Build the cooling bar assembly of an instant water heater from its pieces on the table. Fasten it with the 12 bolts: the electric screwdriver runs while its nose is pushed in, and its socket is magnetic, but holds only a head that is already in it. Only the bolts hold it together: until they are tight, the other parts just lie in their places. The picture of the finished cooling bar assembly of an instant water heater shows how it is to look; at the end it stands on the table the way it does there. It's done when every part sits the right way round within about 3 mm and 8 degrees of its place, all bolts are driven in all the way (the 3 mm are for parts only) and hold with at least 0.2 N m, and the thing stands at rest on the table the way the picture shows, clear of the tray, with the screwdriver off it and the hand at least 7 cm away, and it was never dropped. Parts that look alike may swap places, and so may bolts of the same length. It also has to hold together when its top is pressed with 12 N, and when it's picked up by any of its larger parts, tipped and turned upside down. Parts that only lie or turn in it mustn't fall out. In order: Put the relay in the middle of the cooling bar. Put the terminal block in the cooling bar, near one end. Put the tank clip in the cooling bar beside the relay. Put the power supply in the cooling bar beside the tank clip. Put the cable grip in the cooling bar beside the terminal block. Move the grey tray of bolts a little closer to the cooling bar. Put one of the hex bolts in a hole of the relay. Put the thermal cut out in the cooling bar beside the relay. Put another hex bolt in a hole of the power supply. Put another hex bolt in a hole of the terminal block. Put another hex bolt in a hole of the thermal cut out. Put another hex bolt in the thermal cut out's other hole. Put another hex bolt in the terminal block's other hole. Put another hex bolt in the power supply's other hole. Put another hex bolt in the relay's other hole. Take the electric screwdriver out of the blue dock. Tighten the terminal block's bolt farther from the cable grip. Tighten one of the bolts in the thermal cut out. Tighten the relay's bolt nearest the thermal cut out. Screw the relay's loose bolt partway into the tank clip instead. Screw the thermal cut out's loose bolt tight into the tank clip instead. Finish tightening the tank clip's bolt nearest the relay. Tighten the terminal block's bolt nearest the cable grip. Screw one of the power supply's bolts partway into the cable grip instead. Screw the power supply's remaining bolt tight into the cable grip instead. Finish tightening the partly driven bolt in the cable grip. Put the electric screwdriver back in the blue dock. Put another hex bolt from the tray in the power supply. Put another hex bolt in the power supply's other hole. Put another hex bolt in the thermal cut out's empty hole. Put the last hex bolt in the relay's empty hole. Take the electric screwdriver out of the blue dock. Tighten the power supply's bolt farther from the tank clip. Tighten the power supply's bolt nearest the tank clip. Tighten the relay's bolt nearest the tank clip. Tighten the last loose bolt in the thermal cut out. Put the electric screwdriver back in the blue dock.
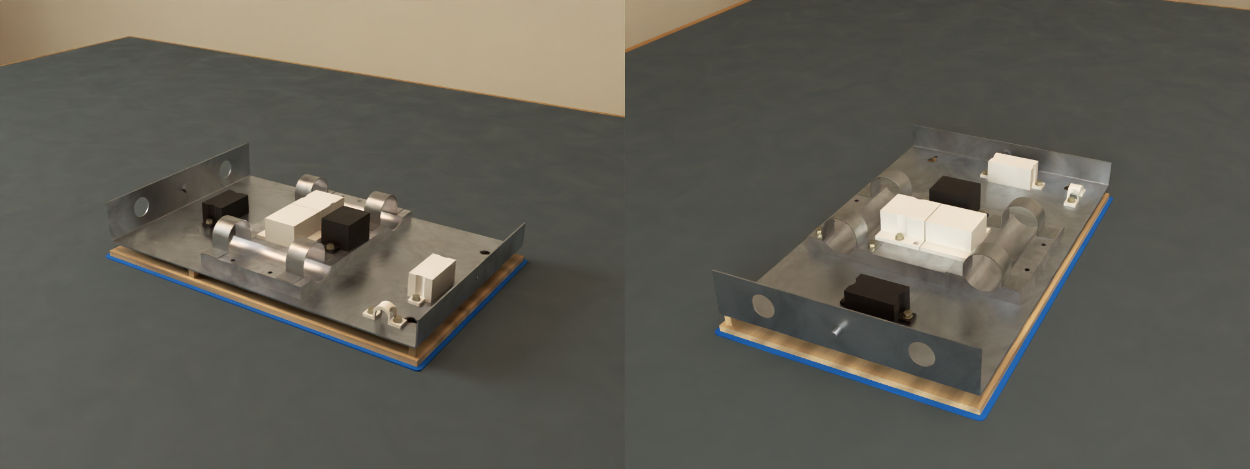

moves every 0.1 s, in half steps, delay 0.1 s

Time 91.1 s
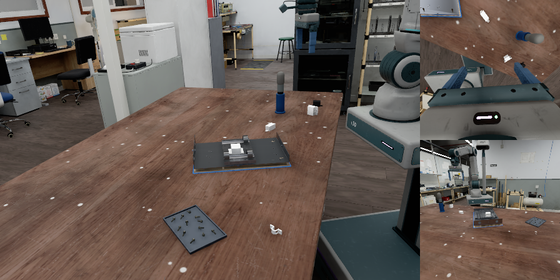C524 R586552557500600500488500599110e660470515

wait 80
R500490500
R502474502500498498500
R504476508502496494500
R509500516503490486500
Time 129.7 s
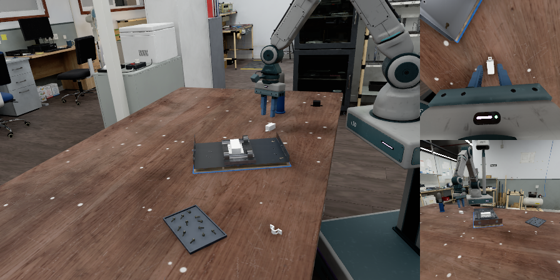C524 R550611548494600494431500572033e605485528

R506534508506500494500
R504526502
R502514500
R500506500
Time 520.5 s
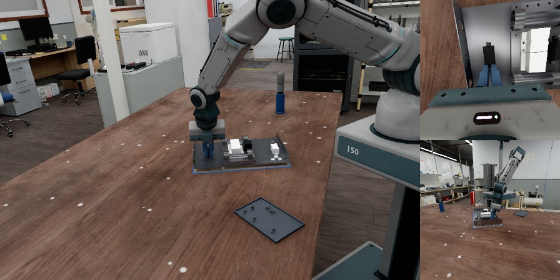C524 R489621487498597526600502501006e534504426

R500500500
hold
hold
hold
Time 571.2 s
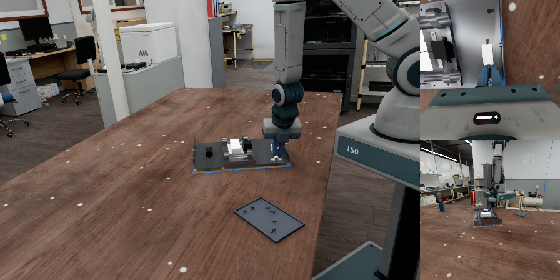C524 R545622483493596527600507501006e556479458

hold
hold
hold
hold
hold
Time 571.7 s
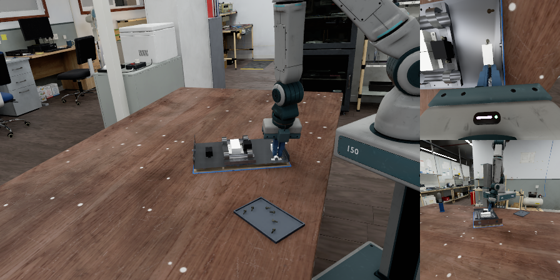C524 R545622483493596527600507501006e556479458

hold
hold
hold
hold
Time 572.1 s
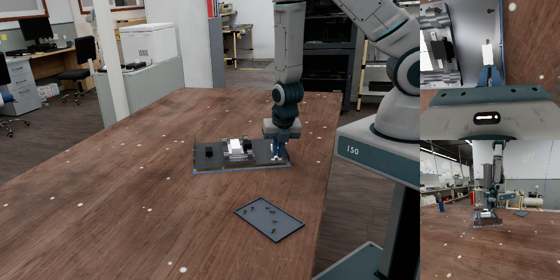C524 R545622483493596527600507501006e556479458

hold
hold
hold
hold
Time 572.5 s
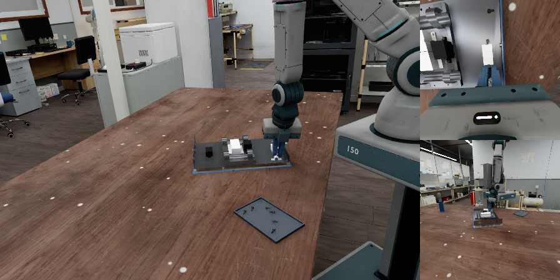C524 R545622483493596527600507501006e556479458

hold
hold
hold
hold
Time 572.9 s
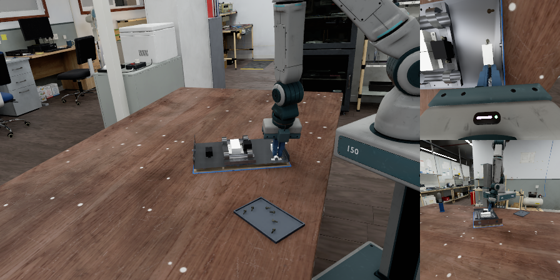C524 R545622483493596527600507501006e556479458

hold
hold
hold
hold
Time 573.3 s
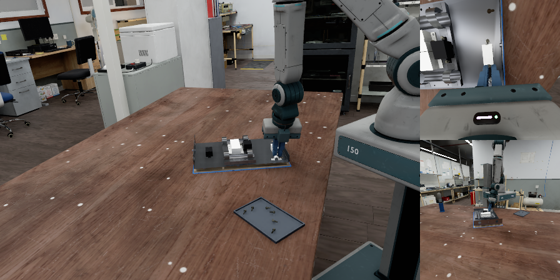C524 R545622483493596527600507501006e556479458

hold
hold
hold
hold
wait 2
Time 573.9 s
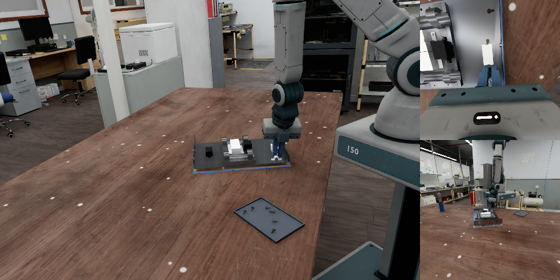C524 R545622483493596527600507501006e556479458

hold
hold
hold
hold
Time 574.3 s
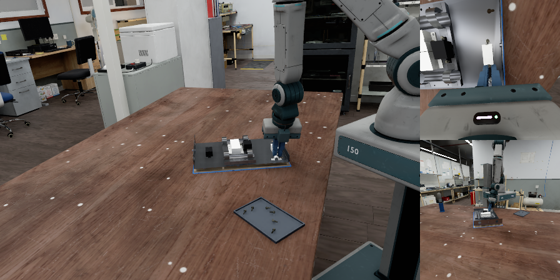C524 R545622483493596527600507501006e556479458

hold
hold
hold
hold
hold
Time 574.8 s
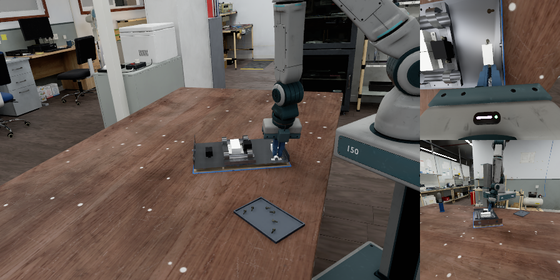C524 R545622483493596527600507501006e556479458

hold
hold
hold
hold
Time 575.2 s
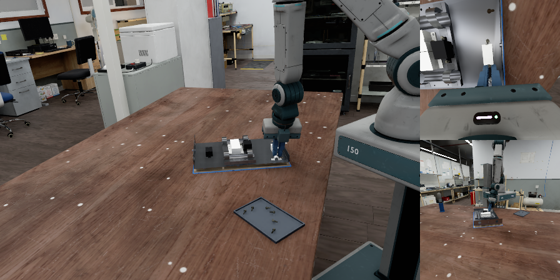C524 R545622483493596527600507501006e556479458

hold
hold
hold
hold
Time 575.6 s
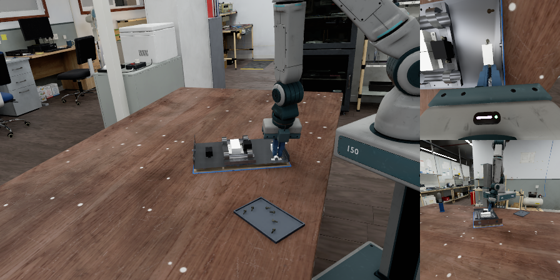C524 R545622483493596527600507501006e556479458

hold
hold
hold
hold
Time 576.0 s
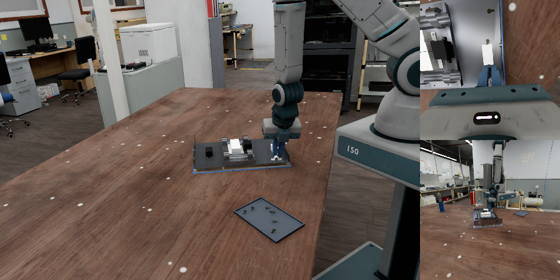C524 R545622483493596527600507501006e556479458

hold
hold
hold
hold
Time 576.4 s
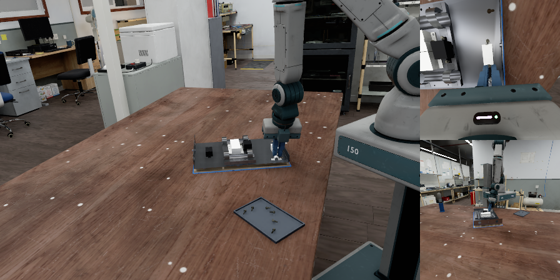C524 R545622483493596527600507501006e556479458

hold
hold
hold
hold
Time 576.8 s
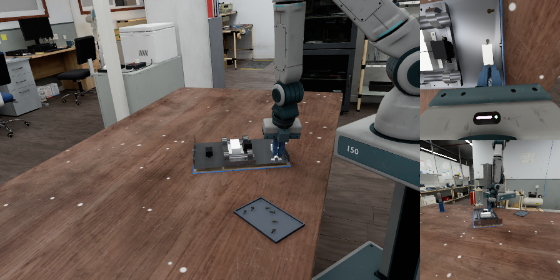C524 R545622483493596527600507501006e556479458

hold
hold
hold
hold
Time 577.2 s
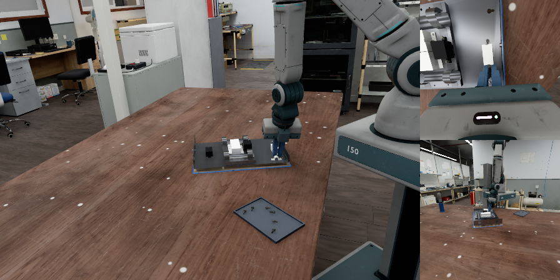C524 R545622483493596527600507501006e556479458

hold
hold
hold
hold
hold
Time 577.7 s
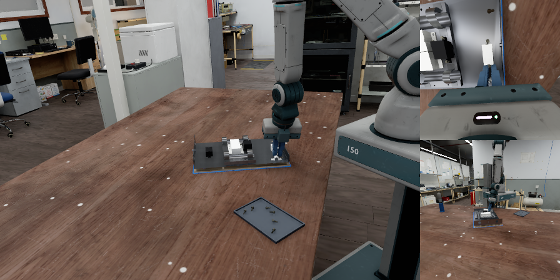C524 R545622483493596527600507501006e556479458

hold
hold
hold
hold
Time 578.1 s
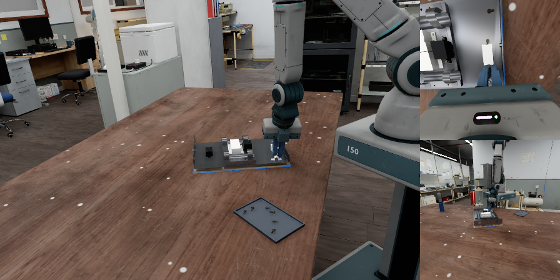C524 R545622483493596527600507501006e556479458

hold
hold
hold
hold
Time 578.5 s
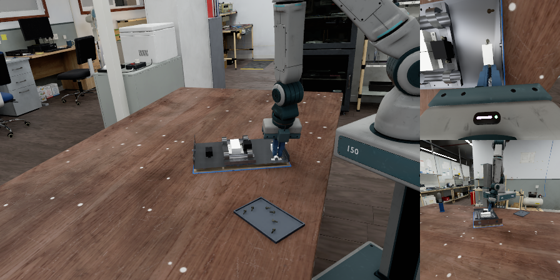C524 R545622483493596527600507501006e556479458

hold
hold
hold
hold
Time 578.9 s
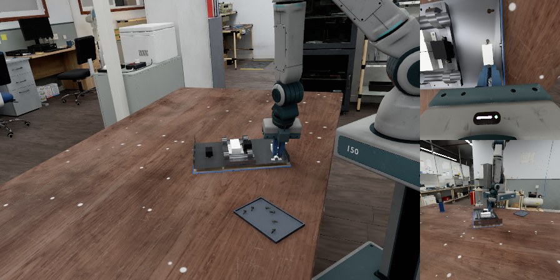C524 R545622483493596527600507501006e556479458

hold
hold
hold
R500502498500500500506
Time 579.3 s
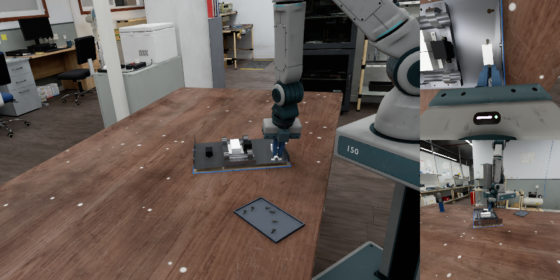C524 R545622483493596527600507501006e556479458

hold
R502500498
R500486492498500500500
R495468486496500500500
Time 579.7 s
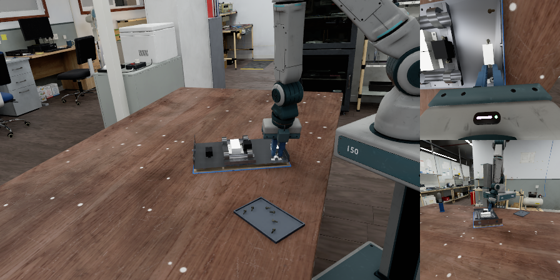C524 R545622482493596527600507501012e556479457

R492460466488504501500
R488466449478506501500
R483480437470508501500
R481492433464510502500
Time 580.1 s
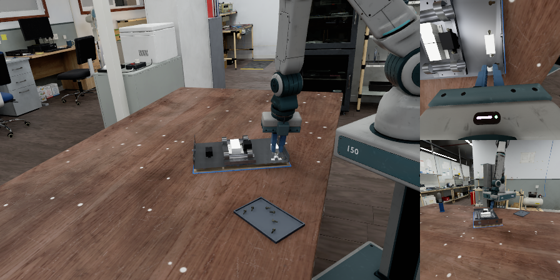C524 R543615476493598519600507498012e561472448

R483500429462510502500
R482502427462510504500
R482502423462510506500
R484500423462510508500e511508562
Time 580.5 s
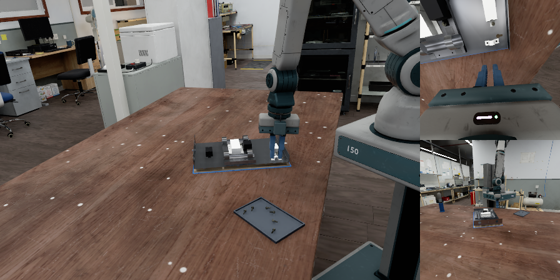C524 R539614461492599494599507489012e563471451

R482502423462510510500
R480502421462512510500
R482502421462512508500
R484502423462510508500
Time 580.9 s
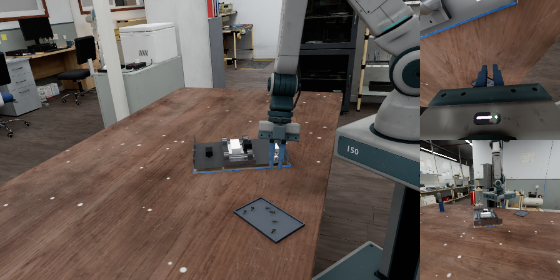C524 R536615444485594468597508479012e564474464

R482500423460508508500
R480500423460508508500
R480500421462510508500
R482500419462510508500
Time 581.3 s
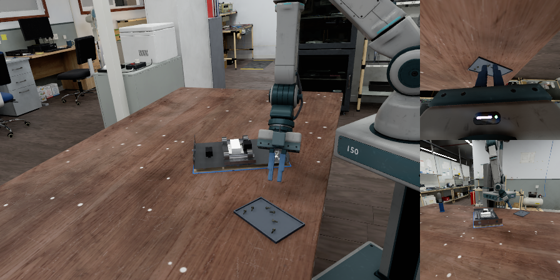C524 R532615428478581445595506470012e560482474

R482500411462508508500
R479502405462508508500
R479504405466508508500
R482506411470508509500
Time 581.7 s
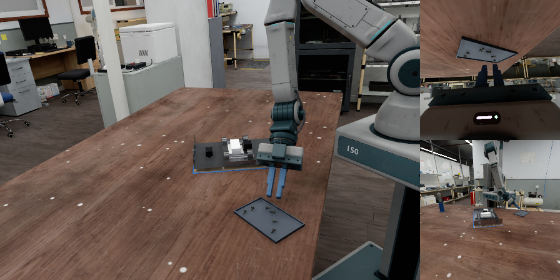C524 R528615409470562428593502463012e550495477

R487516433478506507500
R492526456486504505500
R497528480
R500524494
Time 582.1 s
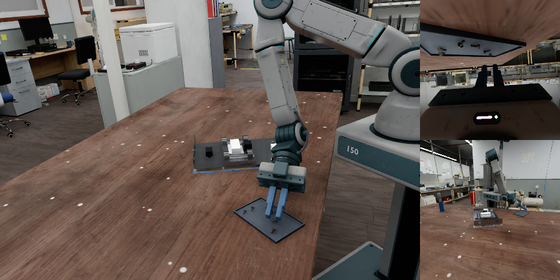C524 R525618395464548420591500459012e540509476

R500514498
hold
hold
hold
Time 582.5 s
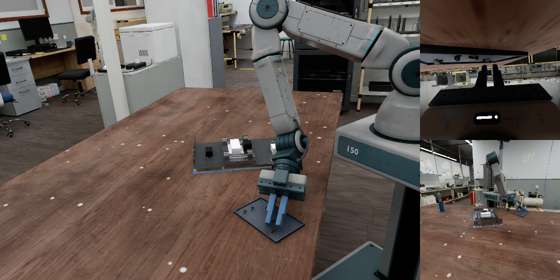C524 R525621394464547420591500459012e538513475

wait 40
R500500500500504500500
R500502500500514500500
R500504500500520500500
R502504500500520502500e492520498
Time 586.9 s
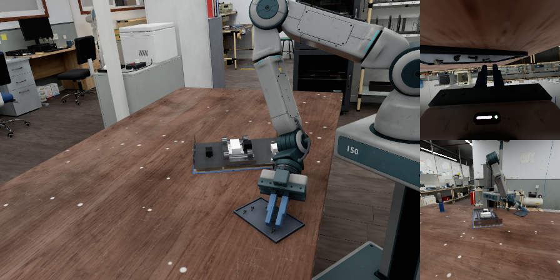C524 R525621394460547421589500455012e537514475

R502506500500514502500
R500508500
R500508500500502500500
R500508500
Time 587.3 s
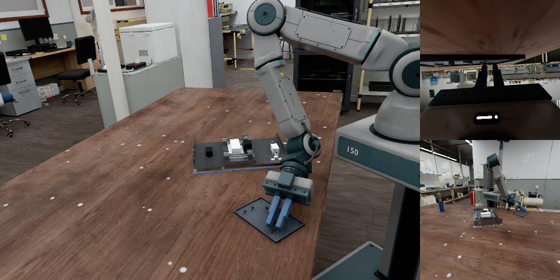C524 R525623394452547426584501446012e536518474

hold
R500502500
hold
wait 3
R500502500500500500497
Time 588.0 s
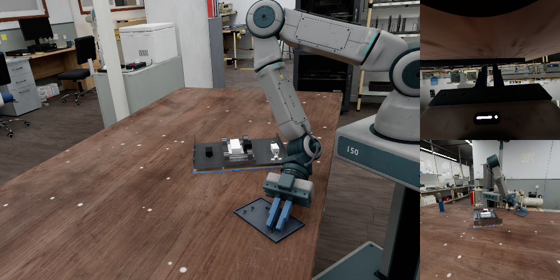C524 R525624394452547426584500446012e535519474

hold
R500502500500500500497
hold
R500500500
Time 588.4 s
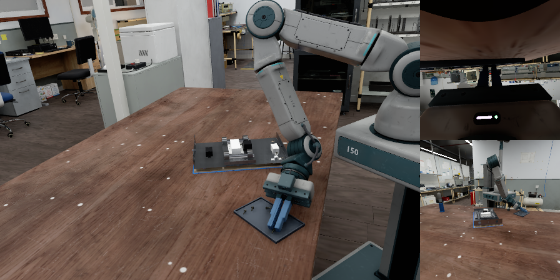C524 R525624394452546426584500446006e535519474

R500488500
R500476500
R500474500
R500482500
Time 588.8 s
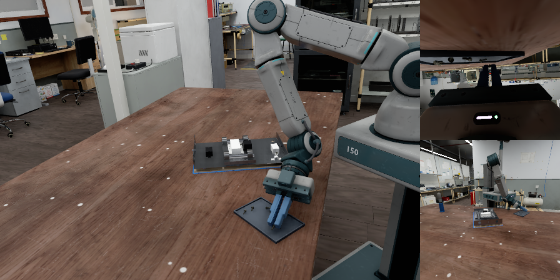C524 R525621394452547426584501446006e536516474

R500490500
hold
hold
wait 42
R492492504502500498500
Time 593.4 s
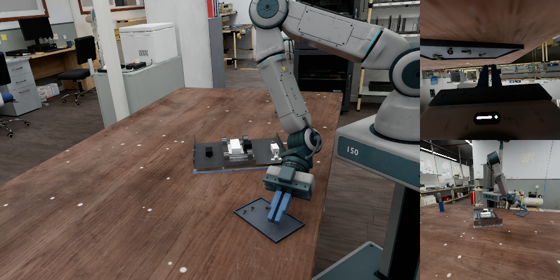C524 R525619394452547426584500446006e537513474

R480480511504498498500
R471476527512494493500
R470482547521490487500
R471490563527488485500e555422509
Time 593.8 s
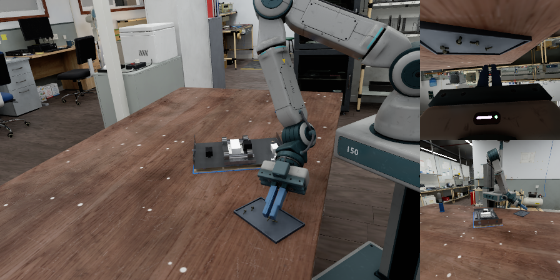C524 R522616396454551427585500447006e541505473

R475496571531486484500
R475498573531486484500
R477498569531486486500
R475498567531488488500e526466497
